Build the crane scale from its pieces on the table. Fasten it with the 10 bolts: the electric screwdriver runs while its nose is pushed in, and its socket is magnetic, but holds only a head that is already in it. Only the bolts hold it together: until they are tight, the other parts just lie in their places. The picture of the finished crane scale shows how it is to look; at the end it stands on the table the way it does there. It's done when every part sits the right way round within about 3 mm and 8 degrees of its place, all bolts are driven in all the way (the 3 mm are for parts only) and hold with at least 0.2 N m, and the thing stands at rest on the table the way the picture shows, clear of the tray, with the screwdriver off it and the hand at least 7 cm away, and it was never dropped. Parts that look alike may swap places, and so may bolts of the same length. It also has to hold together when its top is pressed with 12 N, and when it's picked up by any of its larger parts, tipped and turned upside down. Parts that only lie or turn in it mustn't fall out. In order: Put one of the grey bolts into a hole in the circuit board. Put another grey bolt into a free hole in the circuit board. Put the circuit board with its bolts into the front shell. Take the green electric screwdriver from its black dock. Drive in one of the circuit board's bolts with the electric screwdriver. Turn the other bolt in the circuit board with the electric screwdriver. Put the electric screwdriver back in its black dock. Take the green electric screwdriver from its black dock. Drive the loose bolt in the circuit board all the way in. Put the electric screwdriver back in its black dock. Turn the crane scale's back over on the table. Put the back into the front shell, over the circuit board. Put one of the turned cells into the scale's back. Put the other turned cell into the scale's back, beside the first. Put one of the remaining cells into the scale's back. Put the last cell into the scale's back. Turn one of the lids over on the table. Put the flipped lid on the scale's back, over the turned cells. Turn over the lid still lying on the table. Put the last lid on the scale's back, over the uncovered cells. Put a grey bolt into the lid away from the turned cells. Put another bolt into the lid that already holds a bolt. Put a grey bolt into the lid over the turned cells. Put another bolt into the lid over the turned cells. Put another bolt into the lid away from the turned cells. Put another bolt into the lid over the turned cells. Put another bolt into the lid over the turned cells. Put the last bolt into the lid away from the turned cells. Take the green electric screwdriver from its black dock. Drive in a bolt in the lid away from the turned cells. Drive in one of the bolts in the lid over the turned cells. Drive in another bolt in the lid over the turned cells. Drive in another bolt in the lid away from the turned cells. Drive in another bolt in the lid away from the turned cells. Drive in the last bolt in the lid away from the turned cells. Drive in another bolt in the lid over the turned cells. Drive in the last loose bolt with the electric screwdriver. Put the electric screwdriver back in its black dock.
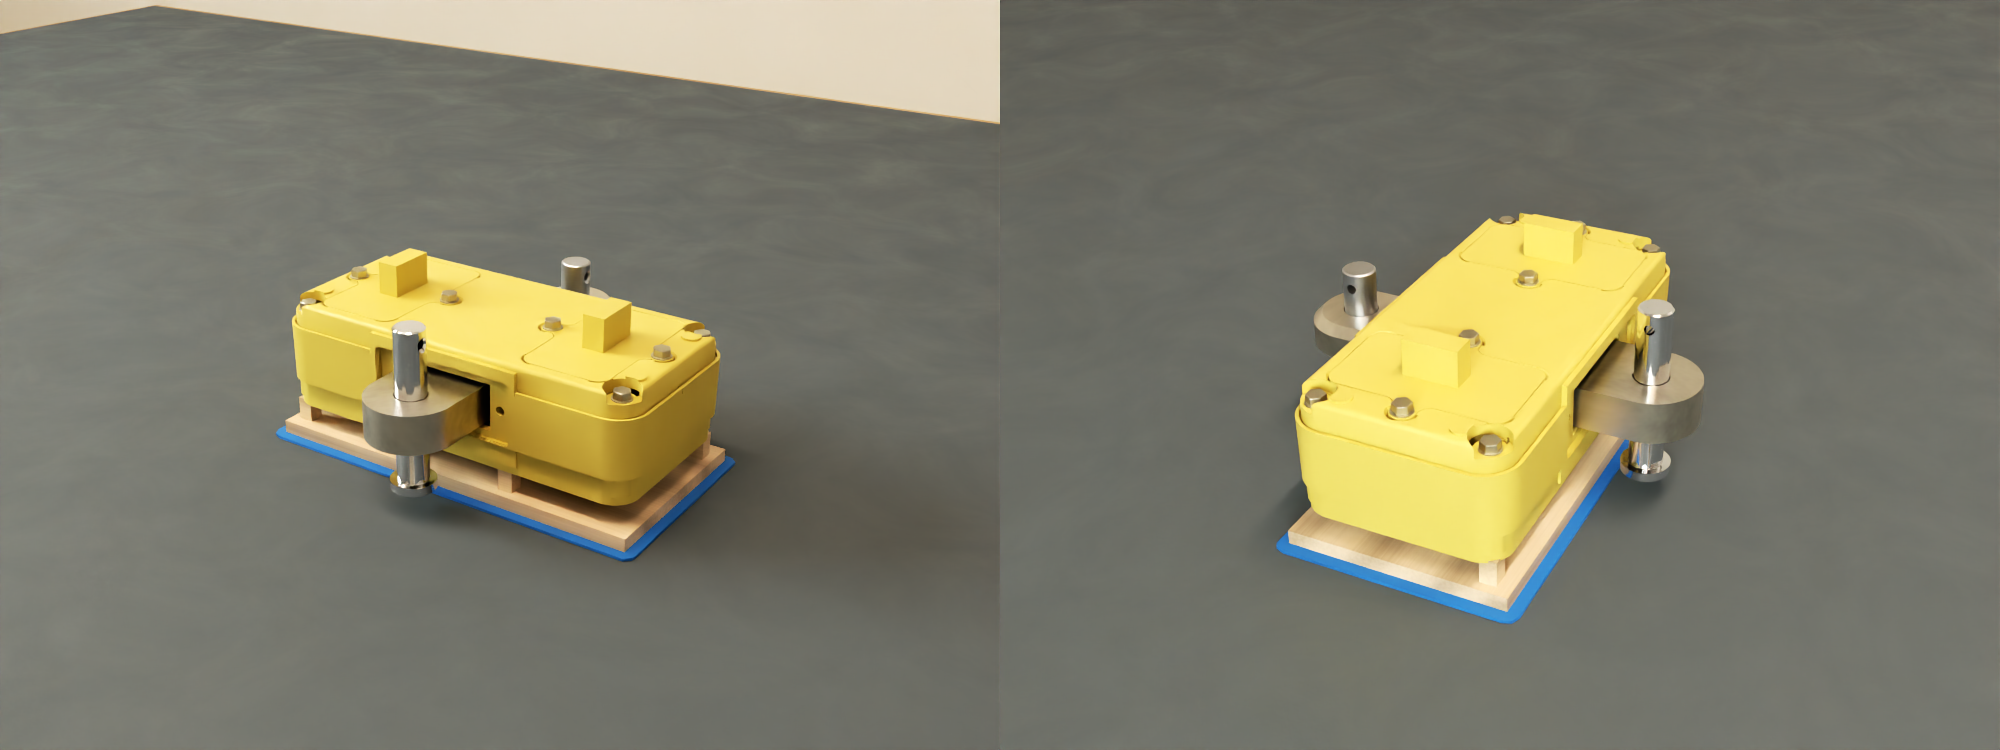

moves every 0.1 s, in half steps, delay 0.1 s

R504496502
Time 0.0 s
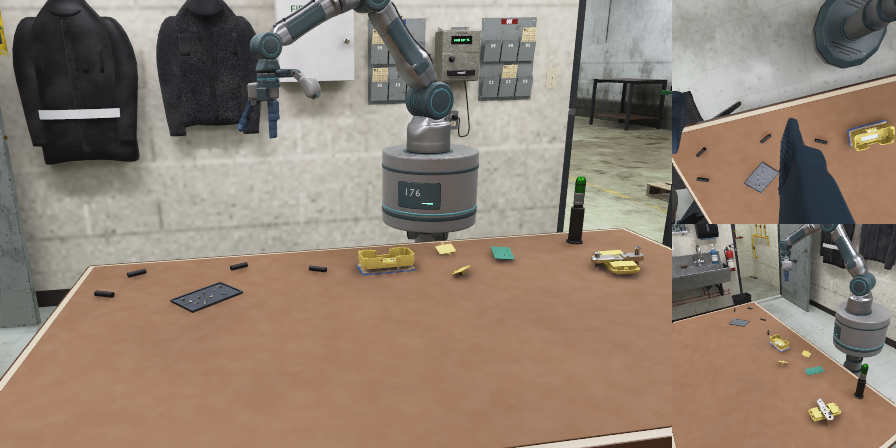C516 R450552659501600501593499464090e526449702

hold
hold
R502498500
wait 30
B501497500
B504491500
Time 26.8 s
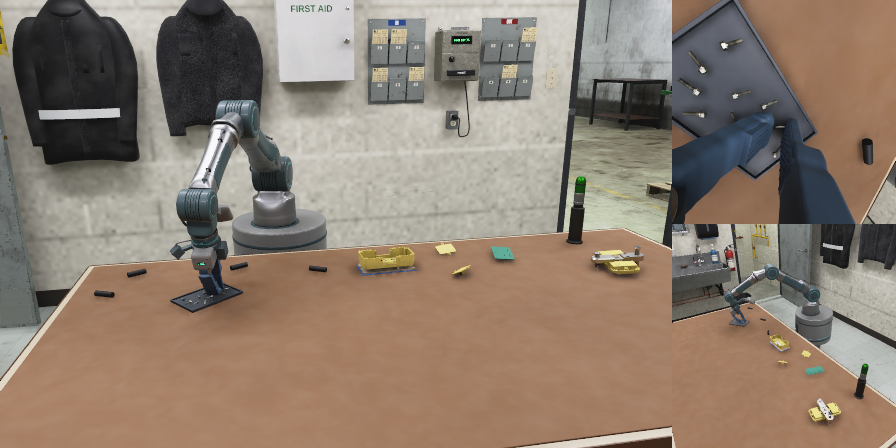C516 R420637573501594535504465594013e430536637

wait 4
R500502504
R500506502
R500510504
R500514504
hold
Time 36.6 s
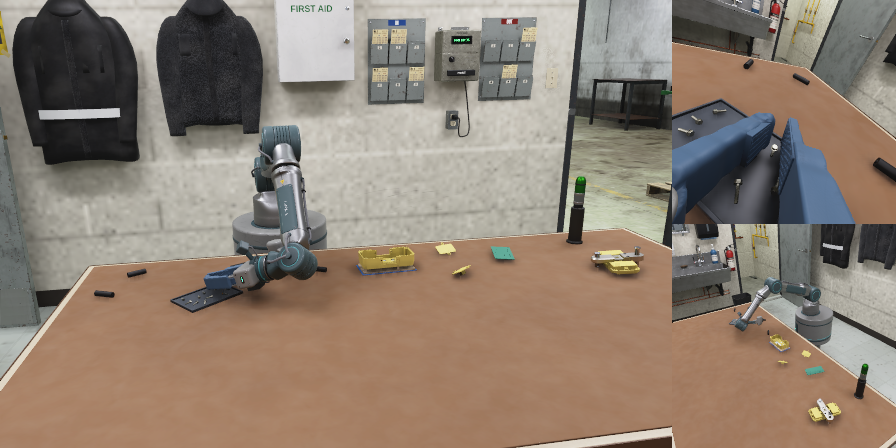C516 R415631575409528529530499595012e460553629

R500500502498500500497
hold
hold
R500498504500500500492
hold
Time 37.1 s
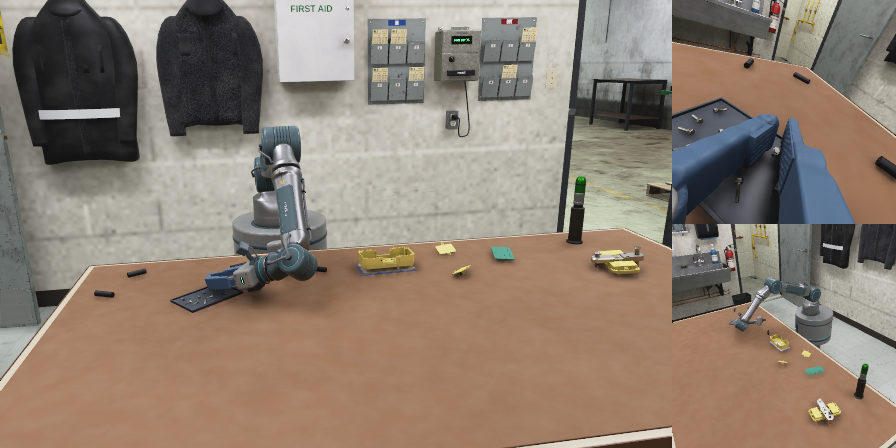C516 R415631575409528529530500595008e460553629

hold
R498496502
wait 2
R500494502
R500486502
R500476502
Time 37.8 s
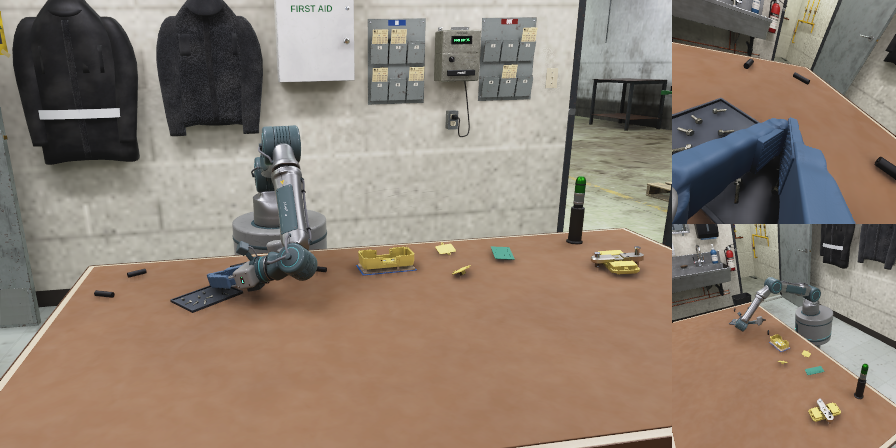C516 R415631575409528529530500595000e460553629

R498474502
R500476502
R500484502
hold
hold
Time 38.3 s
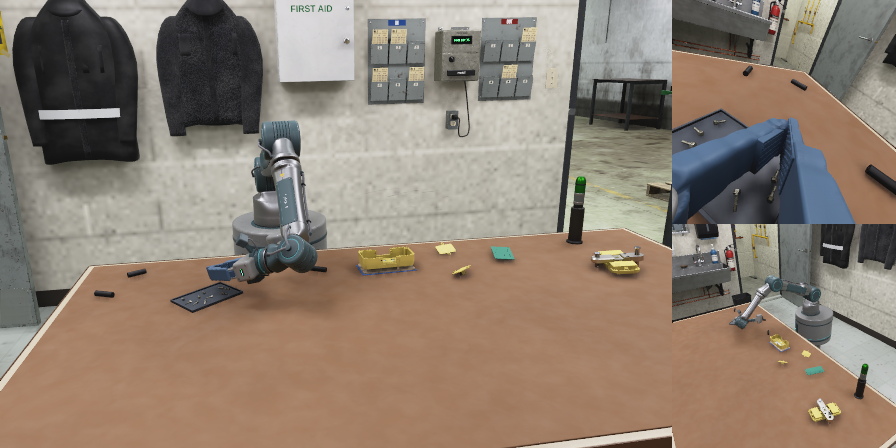C516 R415626575409528529530500595000e459550631

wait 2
R498496502
R500492502500500496500
R500488504501500490514
R506486504503502478507
R510486505508502462509
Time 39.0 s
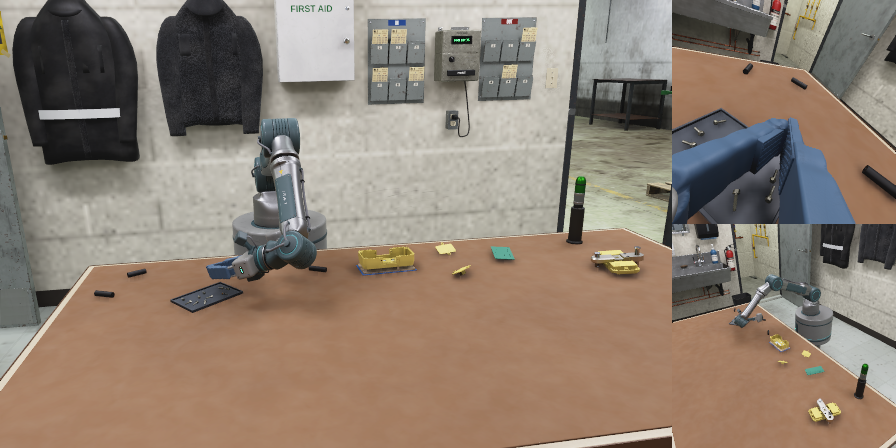C516 R415625575410533529530498595000e459548631

R516492505509502444500
R518498507508502430512
R522504505502500424500
R524504503494496422504
R528502501484494423500
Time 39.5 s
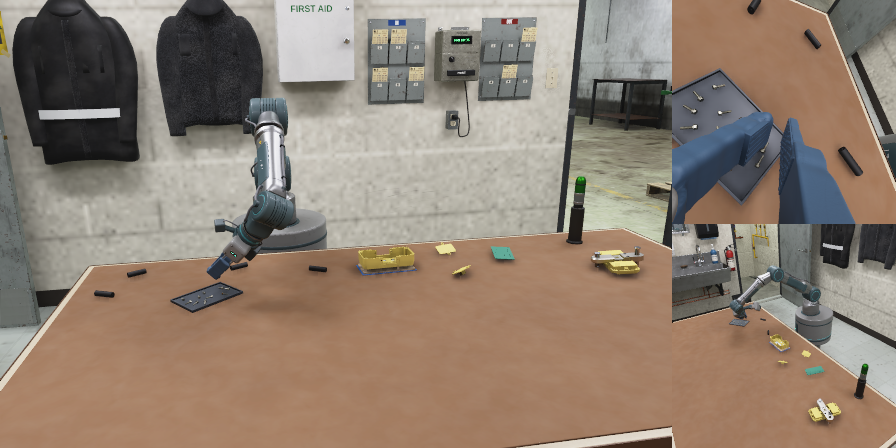C516 R420625576440573533523477595018e451535638

R530498500474492425500
R528496499467492432500
R524494499465494442500
R518496499470496458500
R510496499479498473500
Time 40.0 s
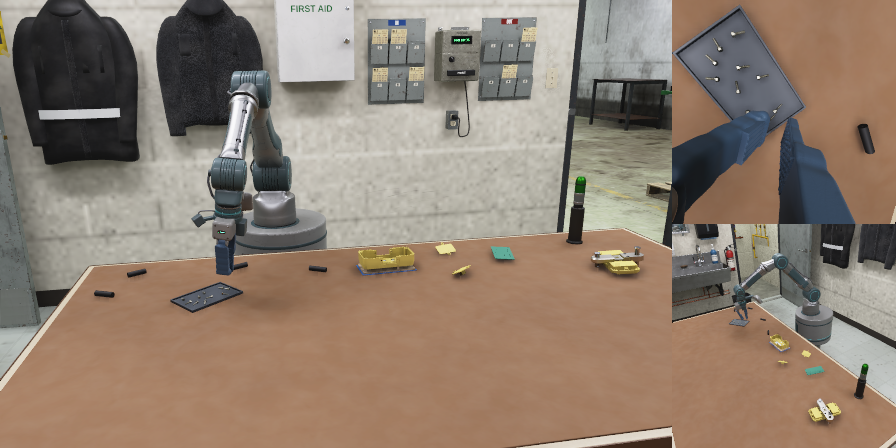C516 R427626575491599508505492600017e438517652

R506496500489500485500
hold
hold
R500498502
hold
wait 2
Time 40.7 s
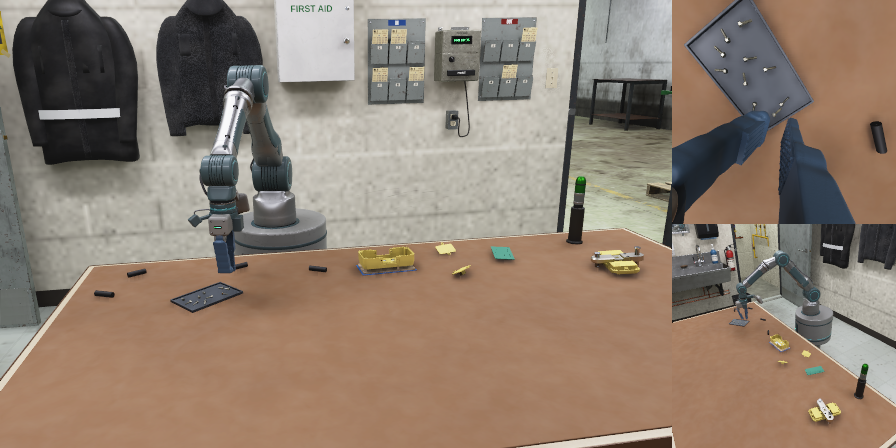C516 R428625575500600501504499600017e435513657

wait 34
R500500500500494500500
R500502494500484500492
R501504484500468500500
R499506474498450498486
R500510468498436498500
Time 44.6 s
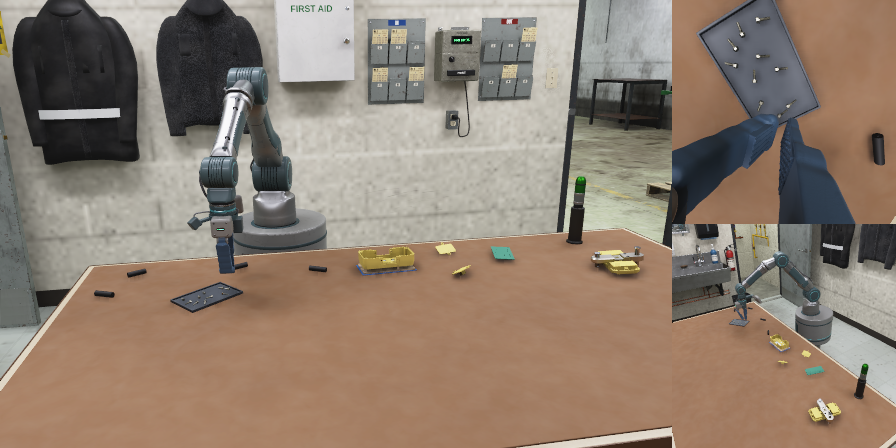C516 R428626573500600501492499600009e435514655

R500510466498426500500
R502512466500424502500
R504516466500428500500
R504522470498442500500
R501524480498460500500
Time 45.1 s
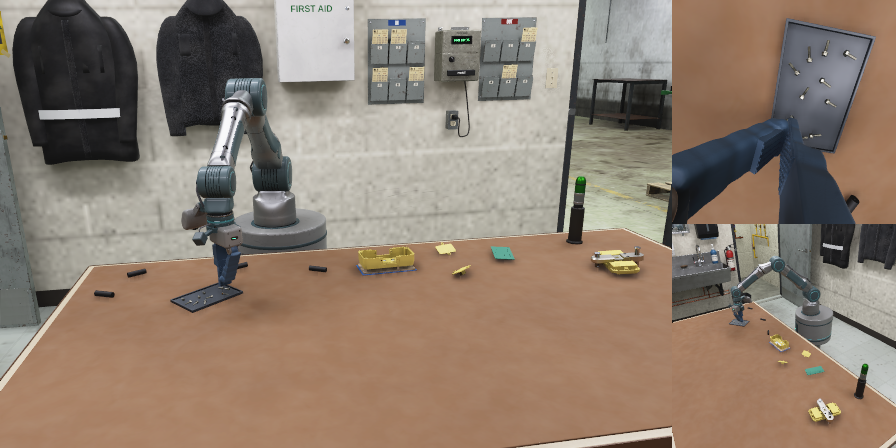C516 R429631563500600501430499572000e435522648

R501520490498478500500
R498516498
R496508506
R492502510
R490498509
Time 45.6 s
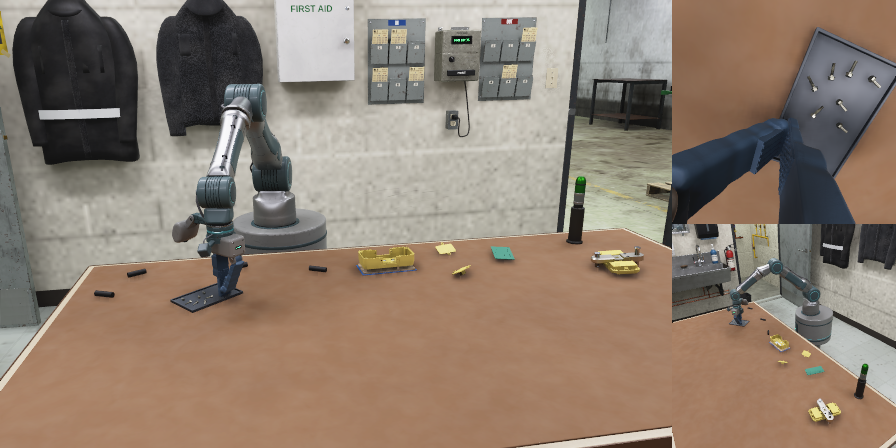C516 R428636561500600501421500561000e435525644

R490496509
R492494510
R493492510
R496488506
R498482502
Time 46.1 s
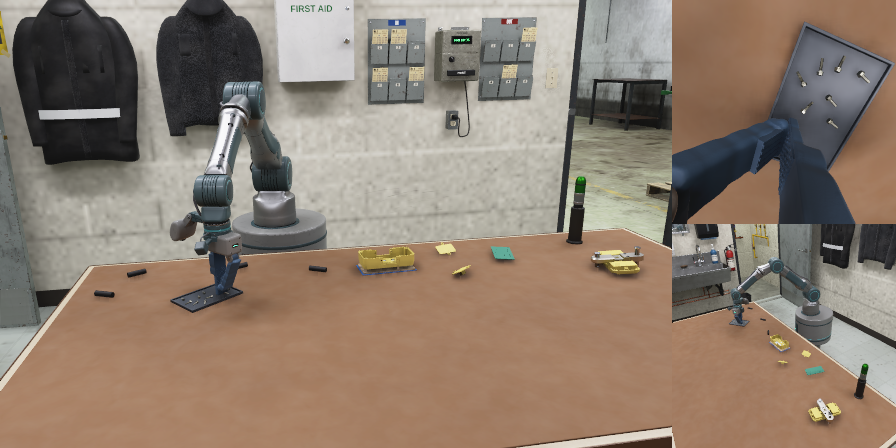C516 R426635563500600500421500561000e434524646

R500482500
R502486502
R502490502
hold
hold
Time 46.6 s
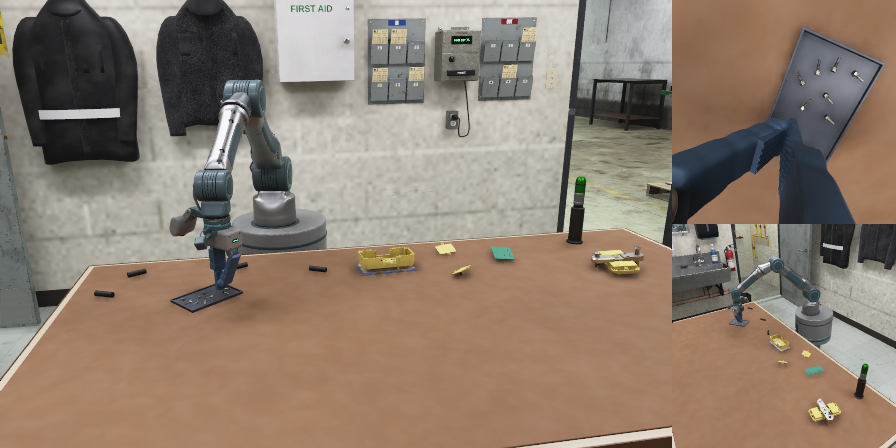C516 R427632563500600500421500561000e434523647

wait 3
R500494502500504500500
R500488500500508500500
R500482500500524500500
R500480498500544500514
R500482496500562500508
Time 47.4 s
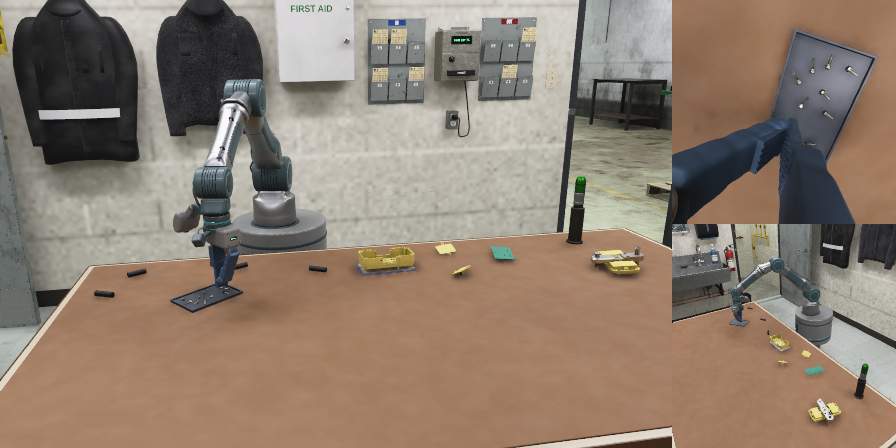C516 R427630562500600501429500571000e434522647

R498488494500576500500
R496494494500584498500
R496494494500586498506
R498494494500586500500
R498494494500586500511
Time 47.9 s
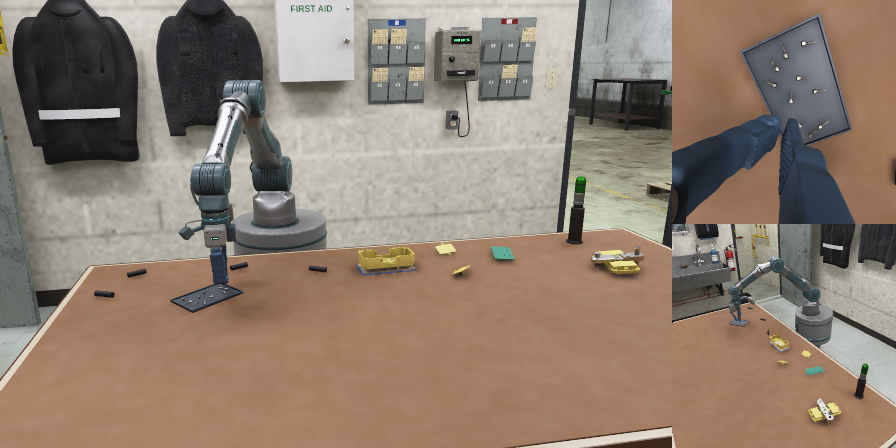C516 R426628560501600500493500600006e434523647

R498494494500586500500
R498494496500586500500
R500494494500584500500
R498492492500584500500
R498492492500586500500
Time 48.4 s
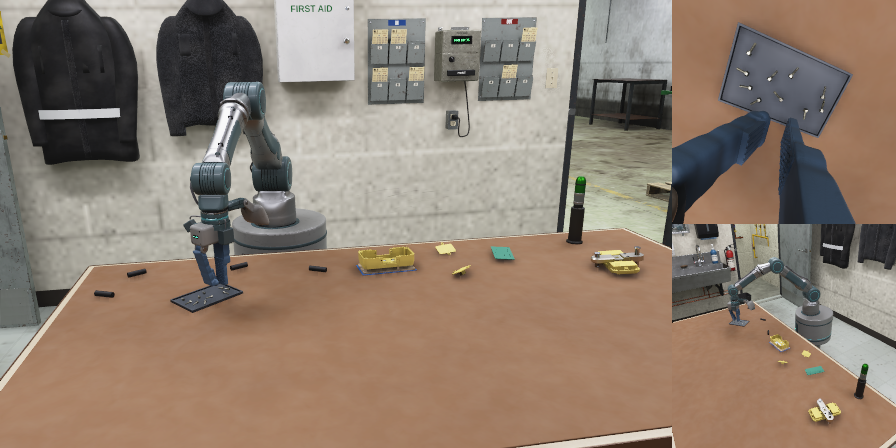C516 R427627558500600501566500575017e434524646

R496494494498586500500
R496494494498586500500
R498494494498586500500
R500494494500582498500
R500494496500576500500
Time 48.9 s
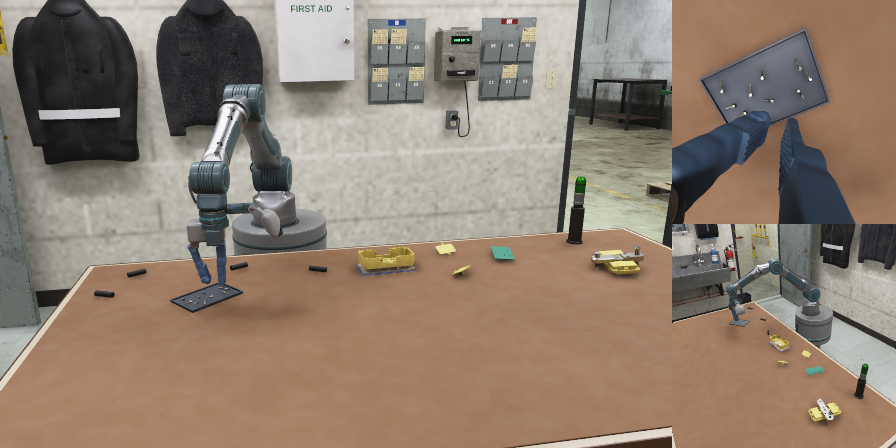C516 R426626556499600501599500514017e434525644

R498496496500562500500
R500496498498542500500
R498496500498522500500
hold
hold
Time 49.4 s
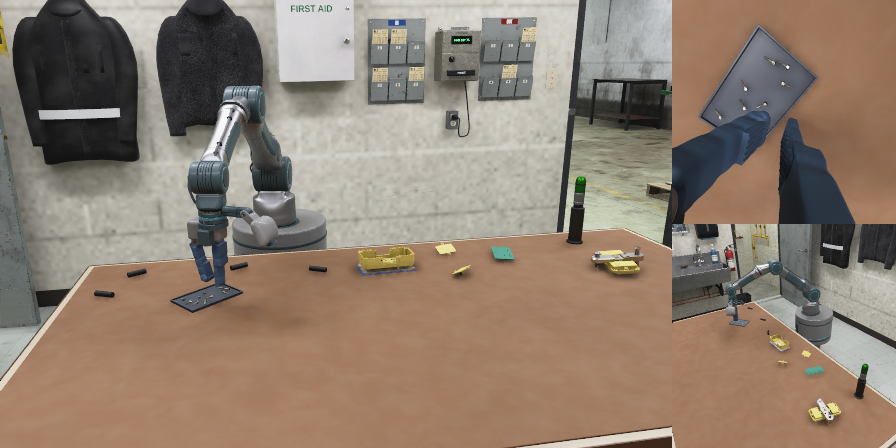C516 R426626555500600501594501466017e434526643

hold
hold
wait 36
R500500506500502500495
R501504516
R502510530500504500483
